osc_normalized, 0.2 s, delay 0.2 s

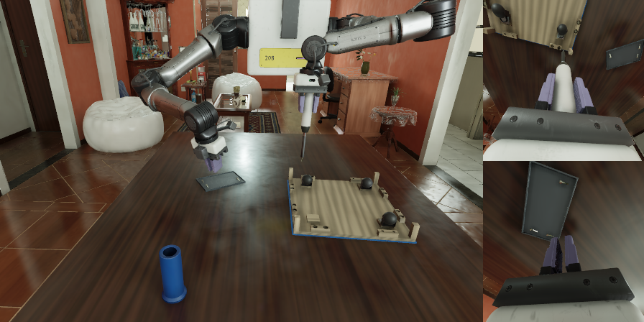R 447 -251 92, -23 17 -96, 56 83 2, 9. L 379 38 263, 3 -1 -100, -2 -100 1, 30. Base. Camera 1295 -159 466, -92 -1 -39, -1 100 1

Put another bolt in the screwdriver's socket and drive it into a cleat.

[-0.055, -0.050, -0.016, -0.063, -0.228, 0.286, 0.79, -0.002, 0.002, -0.144, 0.002, 0.005, 0.007, 0.98, 0.000, 0.000, 0.000]
